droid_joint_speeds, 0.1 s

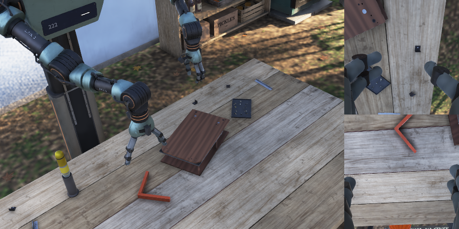R joints 47 -20 46 -13 -94 -76, 619 -46 1068, 0 0 -100, 0 100 0, 126, tips 0 -75 146, 12 74 147, -12 74 147. L joints -36 66 109 56 -64 15, 287 461 979, 0 0 -100, -100 8 0, 60, tips 0 41 146, 12 -36 147, -12 -36 147. Torso joints 943. Base. Camera 1488 -526 2012, -64 45 -63, 62 78 -8

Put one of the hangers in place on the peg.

[0.00, 0.00, -0.01, 0.00, 0.00, 0.00, 0.00, 0.000, 0.000, 0.000, 0.000, 0.000, 0.000, 0.000, 0.000, 0.000, -0.12, -0.07, -0.16, -0.03, 0.20, 1.13, 0.61, 0.000, 0.023, -0.010, 0.000, 0.040, -0.010, 0.000, 0.040, -0.010, 0.000, 0.000, 0.000, 0.00]
